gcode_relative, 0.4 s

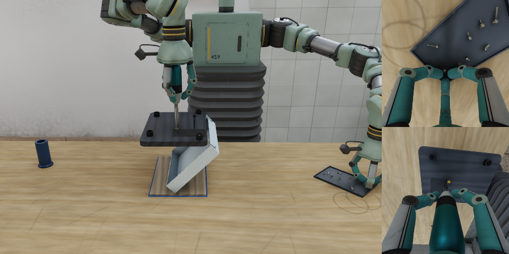R 569 -163 271, -1 2 -100, -91 41 2, 23, tips 0 -19 146, 21 8 146, -13 12 146. L 585 391 7, 0 0 -100, -82 -57 0, 11, tips 0 14 133, 12 -7 132, -12 -7 133. Base. Camera 1416 -90 515, -93 -4 -37, -4 100 -1

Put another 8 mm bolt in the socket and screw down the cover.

T1 G91 G1 X-0.2 Y0.4 Z-1.6 A0.0 B0.0 C0.0 S8.5
T2 G91 G1 X-0.1 Y0.3 Z-5.0 A0.0 B0.0 C0.0 S11.7
T2 M100 (middle) -1.7 -0.6 -0.1
